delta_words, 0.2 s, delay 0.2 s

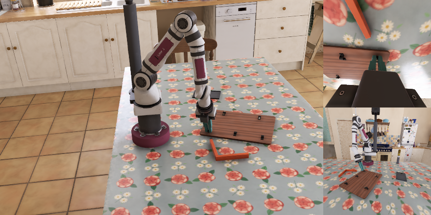R 157 790 1298, 14 93 35, -93 0 36, 6. Camera 819, -3 46 89, 100 7 0

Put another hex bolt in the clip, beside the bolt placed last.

R left 1 down 2 away 1 tipaway 0 close 6
